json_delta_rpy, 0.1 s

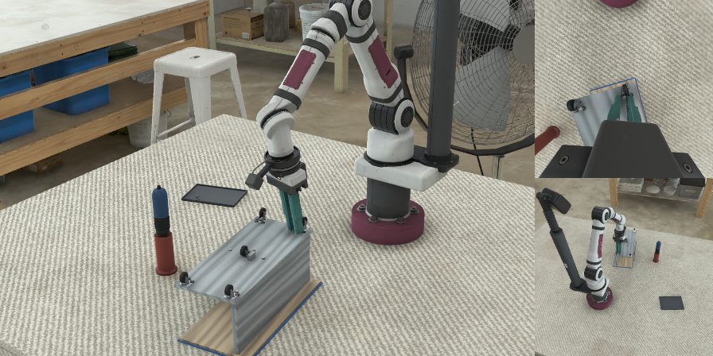R 326 -29 140, -19 3 -98, 22 97 -1, 10. Camera 1475 824 887, -71 -57 -41, -61 79 -3

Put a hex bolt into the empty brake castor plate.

{"arm": {"position": {"x": 0.6, "y": -0.5, "z": 2.1}, "grip": 0.26}}
